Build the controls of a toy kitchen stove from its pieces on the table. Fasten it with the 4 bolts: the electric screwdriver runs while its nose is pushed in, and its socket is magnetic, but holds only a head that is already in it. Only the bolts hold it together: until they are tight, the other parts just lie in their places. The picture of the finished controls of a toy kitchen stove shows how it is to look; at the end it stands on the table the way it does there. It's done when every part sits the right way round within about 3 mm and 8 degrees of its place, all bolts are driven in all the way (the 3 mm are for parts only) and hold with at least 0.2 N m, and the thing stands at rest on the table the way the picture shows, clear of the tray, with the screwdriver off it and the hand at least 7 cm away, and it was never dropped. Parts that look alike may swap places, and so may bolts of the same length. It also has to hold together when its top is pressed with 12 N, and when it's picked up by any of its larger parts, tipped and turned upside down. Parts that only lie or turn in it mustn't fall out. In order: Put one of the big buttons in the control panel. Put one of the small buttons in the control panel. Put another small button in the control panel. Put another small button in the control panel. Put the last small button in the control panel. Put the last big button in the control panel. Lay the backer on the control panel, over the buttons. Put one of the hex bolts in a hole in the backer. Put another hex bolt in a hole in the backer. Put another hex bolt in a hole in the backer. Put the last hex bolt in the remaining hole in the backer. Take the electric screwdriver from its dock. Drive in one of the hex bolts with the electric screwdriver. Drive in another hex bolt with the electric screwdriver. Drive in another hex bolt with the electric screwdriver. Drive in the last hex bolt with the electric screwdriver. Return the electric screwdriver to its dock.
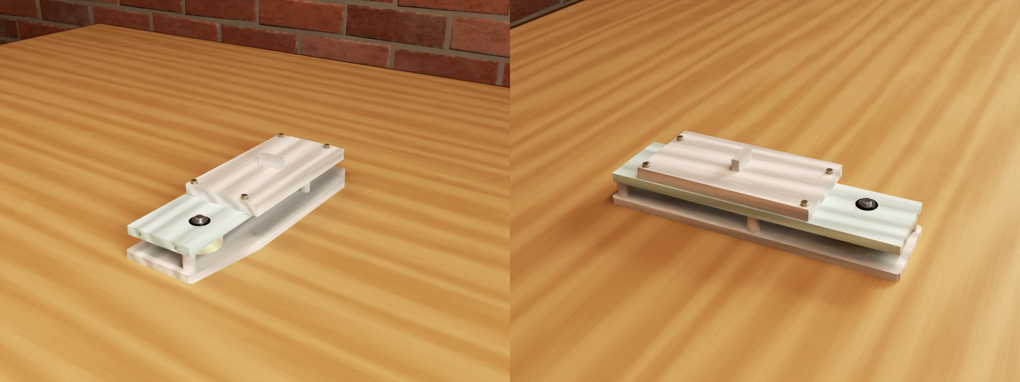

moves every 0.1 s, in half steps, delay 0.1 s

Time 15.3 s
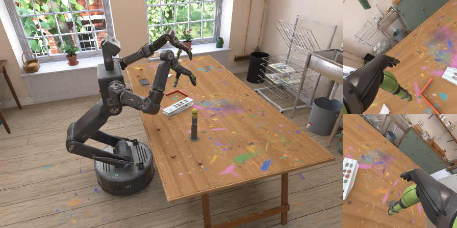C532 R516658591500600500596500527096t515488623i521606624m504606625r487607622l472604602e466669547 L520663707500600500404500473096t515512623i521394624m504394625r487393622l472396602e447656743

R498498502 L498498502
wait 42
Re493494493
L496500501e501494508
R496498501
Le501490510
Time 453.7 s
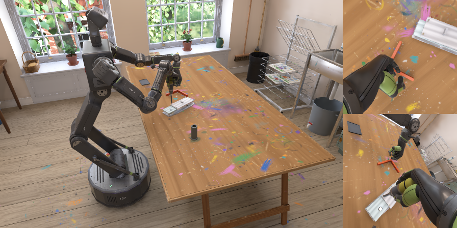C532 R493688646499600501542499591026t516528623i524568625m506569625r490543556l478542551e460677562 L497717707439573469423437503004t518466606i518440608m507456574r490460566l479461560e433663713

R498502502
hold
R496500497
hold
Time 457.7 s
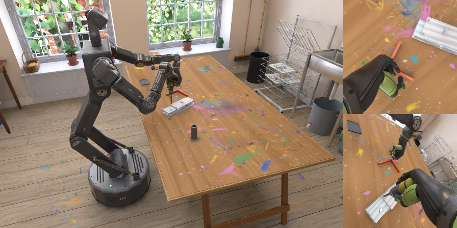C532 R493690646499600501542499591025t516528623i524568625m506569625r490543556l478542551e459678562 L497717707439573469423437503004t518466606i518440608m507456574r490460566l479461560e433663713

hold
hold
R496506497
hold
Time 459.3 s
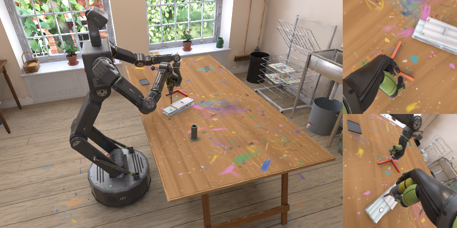C532 R493691646499600501541499591025t516528623i524568625m506569625r490543556l478542551e459677561 L497717707439573469423437503004t518466606i518440608m507456574r490460566l479461560e433663713

R498510498
hold
hold
R498510498
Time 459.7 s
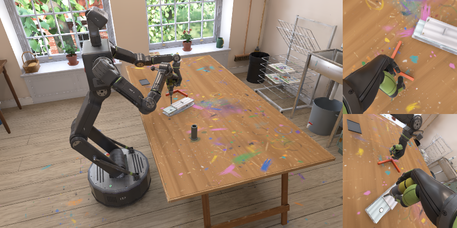C532 R493691646499600502541499591025t516528623i524568625m506569625r490543556l478542551e459677561 L497717707439573469423437503004t518466606i518440608m507456574r490460566l479461560e433663713

hold
R498510498
R498510498
hold
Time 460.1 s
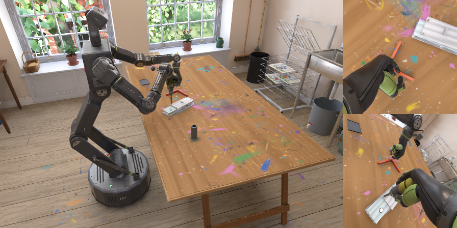C532 R494692646499600502541499591025t516528623i524568625m506569625r490543556l478542551e459677561 L497717707439573469423437503004t518466606i518440608m507456574r490460566l479461560e433663713

R496510497t503526491
R496512497
hold
hold
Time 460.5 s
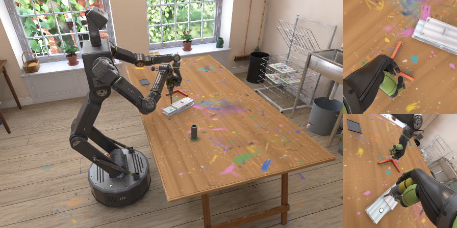C532 R493692646499600502541499591025t516528623i524568625m506569625r490543556l478542551e459677561 L497717707439573469423437503004t518466606i518440608m507456574r490460566l479461560e433663713

hold
hold
hold
hold
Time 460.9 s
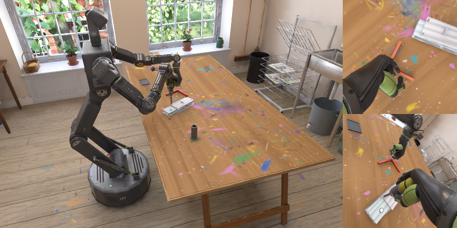C532 R493692646499600502541499591025t516528623i524568625m506569625r490543556l478542551e459677561 L497717707439573469423437503004t518466606i518440608m507456574r490460566l479461560e433663713

R498512498
hold
hold
hold
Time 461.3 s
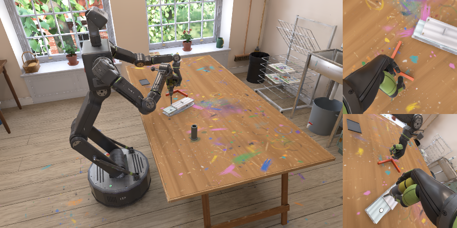C532 R494692646499600502541499591025t516528623i524568625m506569625r490543556l478542551e459677561 L497717707439573469423437503004t518466606i518440608m507456574r490460566l479461560e433663713

hold
hold
hold
R497512496
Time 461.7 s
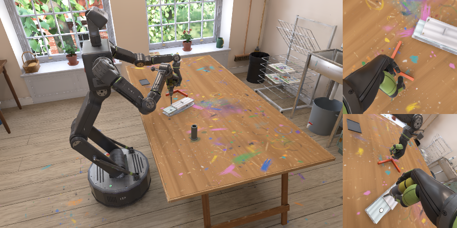C532 R494692646499600502541499591025t516528623i524568625m506569625r490543556l478542551e459677561 L497717707439573469423437503004t518466606i518440608m507456574r490460566l479461560e433663713

hold
hold
hold
Rt502526491
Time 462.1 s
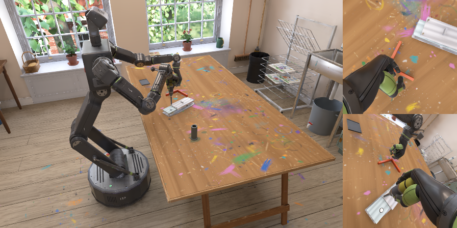C532 R493692646500600502541499591025t516528623i524568625m506569625r490543556l478542551e459678561 L497717707439573469423437503004t518466606i518440608m507456574r490460566l479461560e433663713

R498512498
hold
hold
hold
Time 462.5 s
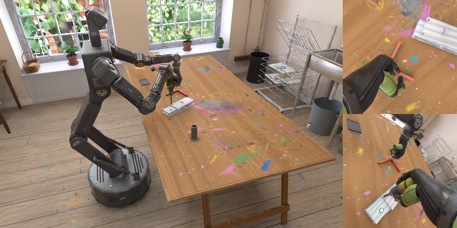C532 R494693646499600502541499591025t516528623i524568625m506569625r490543556l478542551e459678561 L497717707439573469423437503004t518466606i518440608m507456574r490460566l479461560e433663713

hold
hold
hold
hold
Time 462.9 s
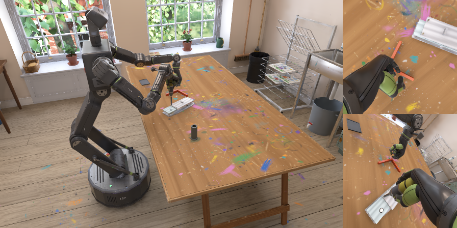C532 R494693646499600502541499591025t516528623i524568625m506569625r490543556l478542551e459678561 L497717707439573469423437503004t518466606i518440608m507456574r490460566l479461560e433663713

R496512497
hold
Rt506526491i498489497m500486495
Rt513526491m499485494
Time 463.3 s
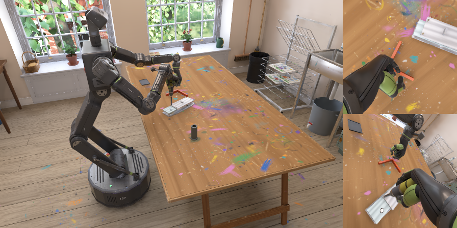C532 R493693647499600502541499591025t507528623i524565624m507570625r490544556l478542551e459678561 L497717707439573469423437503004t518466606i518440608m507456574r490460566l479461560e433663713

hold
Rm499486495
Rt505526491i498488497
hold
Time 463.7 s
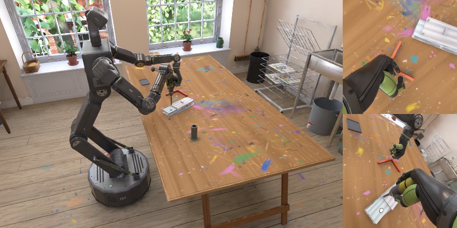C532 R494693646500600502541499591026t516528623i524568625m506569625r490543556l478542551e459678561 L497717707439573469423437503004t518466606i518440608m507456574r490460566l479461560e433663713

hold
hold
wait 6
Re506490485
hold
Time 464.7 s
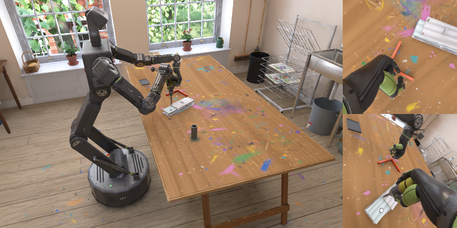C532 R494693647500600502541498591026t516528623i524568625m505569625r490543556l478542551e459678561 L497717707439573469423437503004t518466606i518440608m507456574r490460566l479461560e433663713

R499512496i498487496
hold
hold
Rt503526491m500487496
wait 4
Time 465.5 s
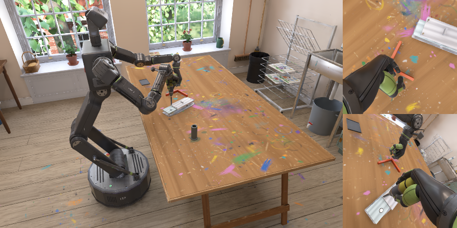C532 R494693646500600502541498591025t516528623i524568625m505569625r490543556l478542551e460676559 L497717707439573469423437503004t518466606i518440608m507456574r490460566l479461560e433663713

R502506502495500505500
R509498509491500511500
R516494516486500516500
R521498521481500520500
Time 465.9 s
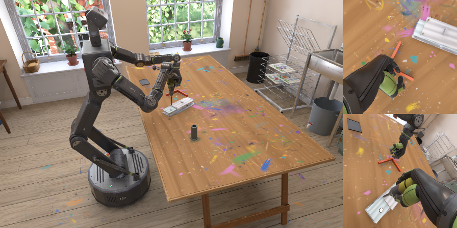C532 R495692648495600498541504591025t516528623i524568625m505569625r490543556l478542551e462674562 L497717707439573469423437503004t518466606i518440608m507456574r490460566l479461560e433663713

R525502523481500520500
R525504525481500520500
R523506523481500520500
R521506521484500518500
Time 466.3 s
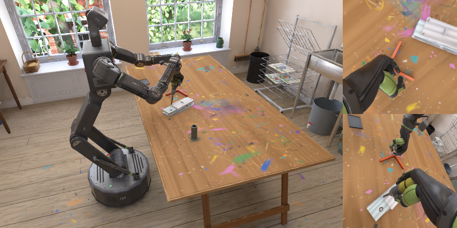C532 R500693653480597484539523589025t516528623i524568625m505569625r490543556l478542551e468667574 L497717707439573469423437503004t518466606i518440608m507456574r490460566l479461560e433663713

R518504516486500514500
R514502514489500511500
R509494509493502507500
R503486504
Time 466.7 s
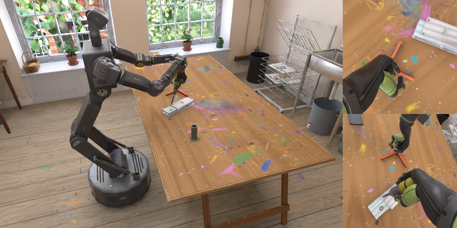C532 R504694656470592474536536586025t516528623i524568625m505569625r490543556l478542551e471660586 L497717707439573469423437503004t518466606i518440608m507456574r490460566l479461560e433663713

R505474505503500496500
R511466509507500493500
R518464516514500488500
R526466520519500480500t502525491
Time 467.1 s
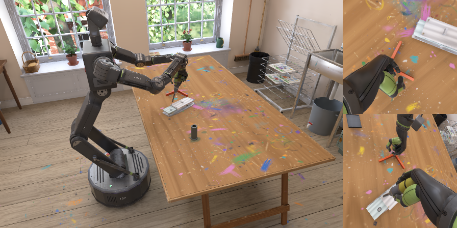C532 R506689658472593477537533587025t517528623i524568625m505569625r490543556l478542551e472658588 L497717707439573469423437503004t518466606i518440608m507456574r490460566l479461560e432663713

R529470522523500477500
R533476525525500475500
R531484526523500477500
R527490524519500480500
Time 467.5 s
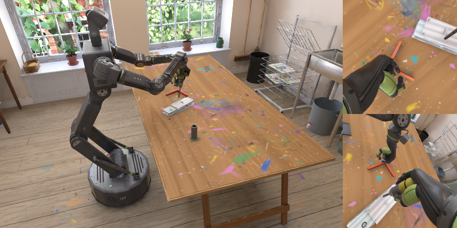C532 R514685664488599493541511591025t517528623i524568625m505569625r490543556l478542551e472658586 L497717707439573469423437503004t518466606i518440608m507456574r490460566l479461560e432663713

R523496521514500486500t501525491
R522502519511502489500
R514506514507500493500
R509510507m501487495
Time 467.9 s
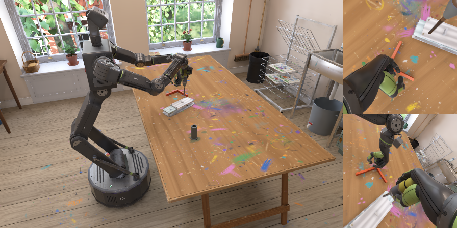C532 R520685670498600502542499591025t517528623i524568625m505569625r490543556l478542551e471660587 L497717707439573469423437503004t518466606i518440608m507456574r490460566l479461560e432663713

R504506503
hold
hold
hold
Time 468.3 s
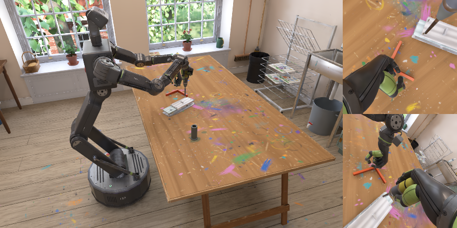C532 R521687671499600503541498591026t516528623i525568625m506569625r490543556l478542551e471660588 L497717707439573469423437503004t518466606i518440608m507456574r490460566l479461560e432663713

hold
R498496498
R498496498502500500500
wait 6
R498496498
R502498498
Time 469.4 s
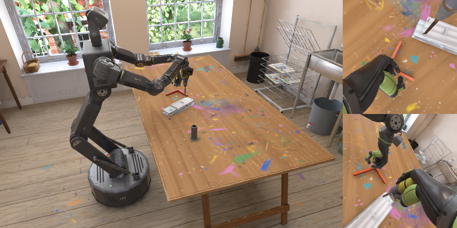C532 R521687671499600503541498591026t516528623i525568625m506569625r490543556l478542551e471660587 L497717707439573469423437503004t518466606i518440608m507456574r490460566l479461560e432663713

R502500500
R502500500
R500502500
R500502498
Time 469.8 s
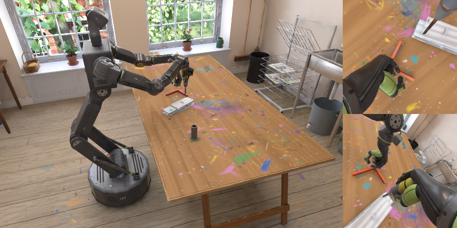C532 R522688671498600503541497591026t516528623i525568625m506569625r490543556l478542551e471660588 L497717707439573469423437503004t518466606i518440608m507456574r490460566l479461560e432663713

R498500498
R496498497
R496498497
hold
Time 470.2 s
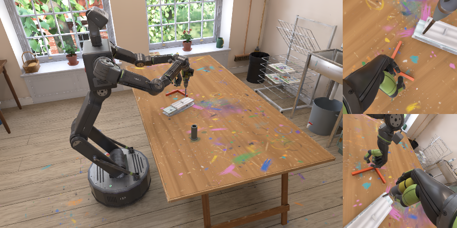C532 R522689671498600503541497591026t516528623i525568625m506569625r490543556l478542551e471660588 L497717707439573469423437503004t518466606i518440608m507456574r490460566l479461560e432663713

R498498498
R498498498
R498500498
R498496498
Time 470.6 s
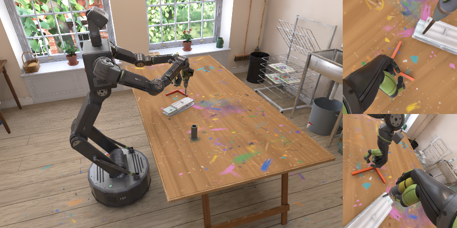C532 R522689671499600503541497591025t516528623i525568625m506569625r490543556l478542551e470660588 L497717707439573469423437503004t518466606i518440608m507456574r490460566l479461560e432663713

hold
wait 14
R496498497
R496502497
R498504498
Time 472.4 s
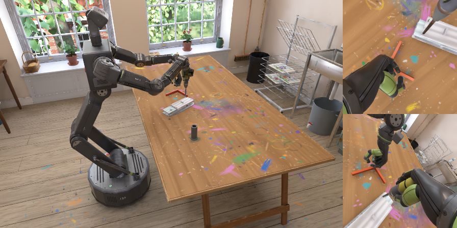C532 R522689671499600503541497591025t516528623i525568625m506569625r490543556l478542551e470660588 L497717707439573469423437503004t518466606i518440608m507456574r490460566l479461560e432663713

R498506498
R498506498
hold
R498506498
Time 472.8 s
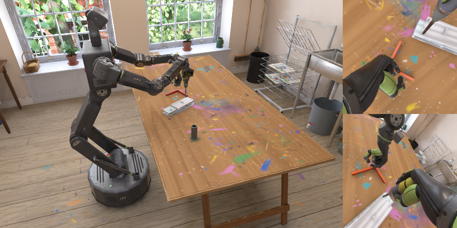C532 R522690671499600504541497591025t516528623i525568625m506569625r490543556l478542551e470661588 L497717707439573469423437503004t518466606i518440608m507456574r490460566l479461560e433663713

R498508498
hold
hold
R497508496
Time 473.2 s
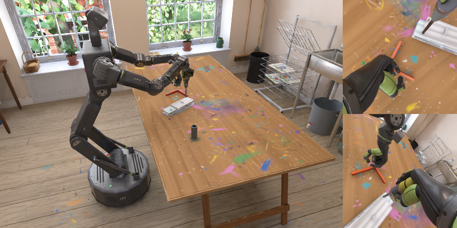C532 R522690671499600504541497591025t516528623i525568625m506569625r490543556l478542551e470661588 L497717707439573469423437503004t518466606i518440608m507456574r490460566l479461560e433663713

hold
hold
Rt503525491
hold
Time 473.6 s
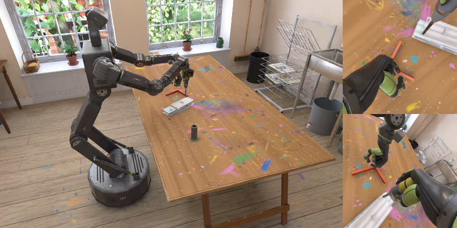C532 R522690671499600504541497591026t515528623i525568625m507569625r490543556l478542551e470661588 L497717707439573469423437503004t518466606i518440608m507456574r490460566l479461560e433663713

hold
hold
hold
Re488514515
hold
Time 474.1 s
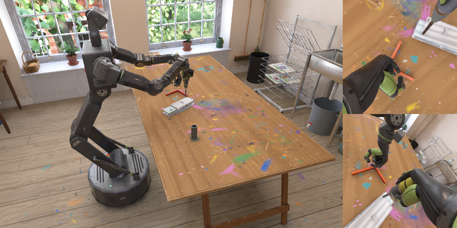C532 R522690671499600504541497591026t516528623i525568625m507569625r490543556l478542551e470661588 L497717707439573469423437503004t518466606i518440608m507456574r490460566l479461560e433663713

R496506497
hold
hold
hold
Rt503525491
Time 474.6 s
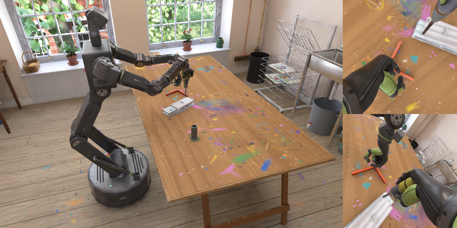C532 R522690671499600504541497591026t516528623i525568625m507569625r490543556l478542551e469663590 L497717707439573469423437503004t518466606i518440608m507456574r490460566l479461560e433663713

hold
R498508498
R499512496
R497512496
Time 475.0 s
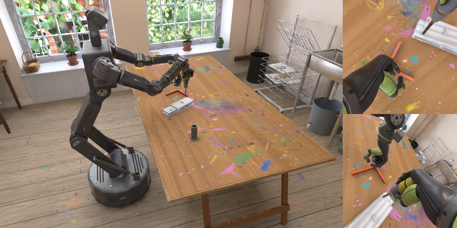C532 R522691671499600504541497591026t516528623i525568625m507569625r490543556l478542551e469663590 L497717707439573469423437503004t518466606i518440608m507456574r490460566l479461560e433663713

hold
R497512496
R499514496
hold
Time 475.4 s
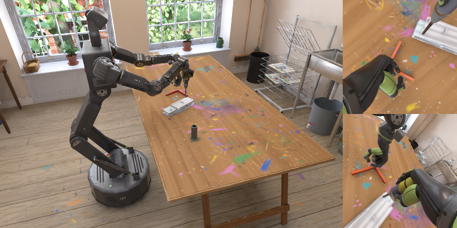C532 R522691671499600504541497591026t516528623i525568625m506569625r490543556l478542551e469663590 L497717707439573469423437503004t518466606i518440608m507456574r490460566l479461560e433663713

R497514496m499486495
hold
hold
R499514496
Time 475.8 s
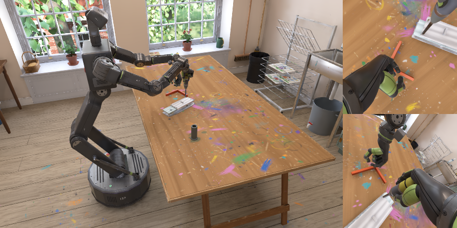C532 R522691671499600504541497591025t516528623i525568625m506569625r490543556l478542551e469663590 L497717707439573469423437503004t518466606i518440608m507456574r490460566l479461560e433663713

R499516496
hold
hold
hold
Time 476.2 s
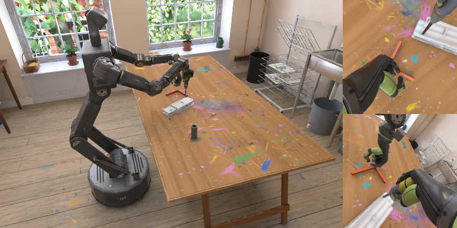C532 R522692671499600504541497591025t517528623i525568625m505569625r490543556l478542551e469663590 L497717707439573469423437503004t518466606i518440608m507456574r490460566l479461560e433663713

hold
hold
hold
R497516496
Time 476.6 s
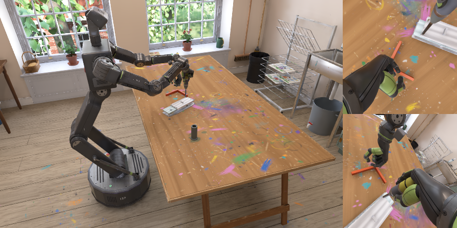C532 R522692671499600504541497591025t517528623i525568625m505569625r490543556l478542551e469663590 L497717707439573469423437503004t518466606i518440608m507456574r490460566l479461560e433663713

hold
Rm500487495
hold
hold
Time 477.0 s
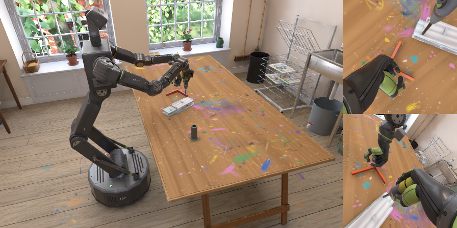C532 R522692671499600504541497591025t517528623i525568625m505569625r490543556l478542551e468663590 L497717707439573469423437503004t518466606i518440608m507456574r490460566l479461560e433663713

Rt501525491
hold
hold
R499516496
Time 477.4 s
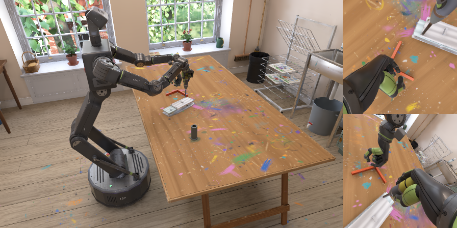C532 R522692671499600504541497591025t516528623i525568625m505569625r490543556l478542551e468663590 L497717707439573469423437503004t518466606i518440608m507456574r490460566l479461560e433663713

hold
hold
hold
hold
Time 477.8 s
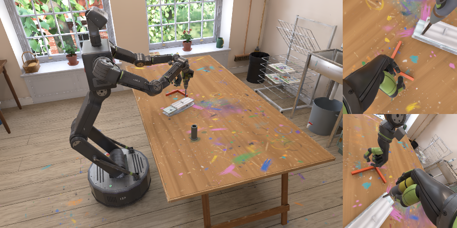C532 R522692671499600504541497591025t516528623i525568625m505569625r490543556l478542551e468663590 L497717707439573469423437503004t518466606i518440608m507456574r490460566l479461560e433663713

hold
hold
hold
R497516494
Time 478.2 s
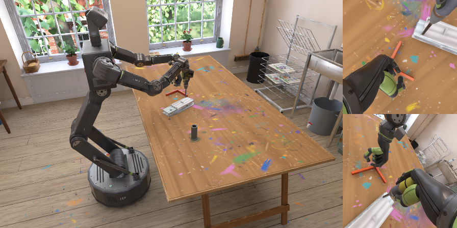C532 R522692671499600504541497591025t516528623i525568625m505569625r490543556l478542551e468663590 L497717707439573469423437503004t518466606i518440608m507456574r490460566l479461560e433663713

hold
hold
hold
hold
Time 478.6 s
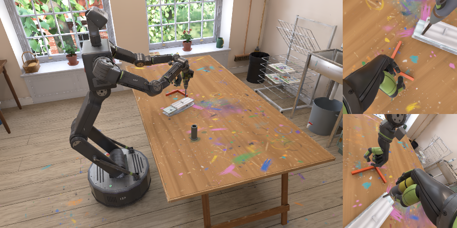C532 R522692671499600504541497591025t516528623i525568625m505569625r490543556l478542551e468663590 L497717707439573469423437503004t518466606i518440608m507456574r490460566l479461560e433663713

hold
hold
hold
R497516496
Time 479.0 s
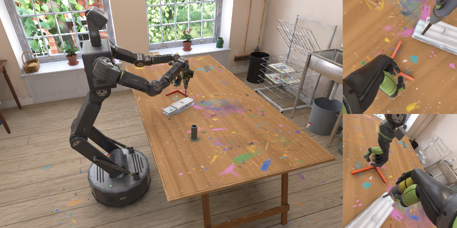C532 R522692671499600504541497591025t516528623i525568625m505569625r490543556l478542551e468663590 L497717707439573469423437503004t518466606i518440608m507456574r490460566l479461560e433663713

hold
hold
hold
hold
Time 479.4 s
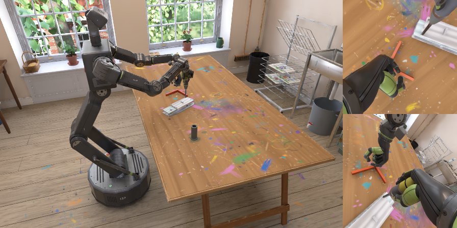C532 R522693671499600504541497591025t516528623i525568625m505569625r490543556l478542551e468664590 L497717707439573469423437503004t518466606i518440608m507456574r490460566l479461560e433663713

hold
hold
R499516496
hold
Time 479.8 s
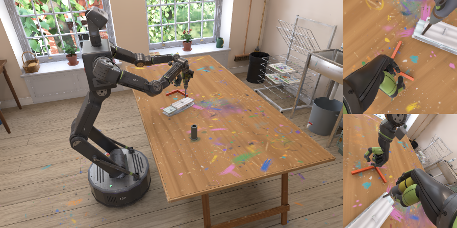C532 R522693671499600504541497591025t516528623i525568625m505569625r490543556l478542551e468664590 L497717707439573469423437503004t518466606i518440608m507456574r490460566l479461560e433663713

hold
hold
hold
Rt509526491i497489497m500485494e477526525
